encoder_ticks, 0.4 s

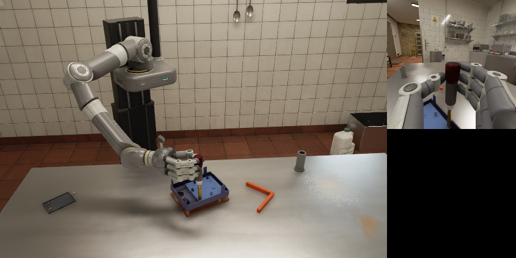R joints 67 90 45 93 57 58 -95, 716 -76 215, 78 63 7, 63 -78 1, 27, tips 0 -24 175, 30 27 178, 0 26 178, -30 24 177. Torso joints 879. Base. Camera 1544 -600 883, -75 47 -47, 53 84 -2
2809,3076,2562,3110,2692,2706,962,27,0,-24,175,30,27,178,0,26,178,-30,24,177,879,0,0,2048

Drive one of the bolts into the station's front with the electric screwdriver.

2808,3078,2560,3107,2692,2703,963,12,0,3,162,30,11,173,0,10,173,-30,9,172,879,0,0,2048
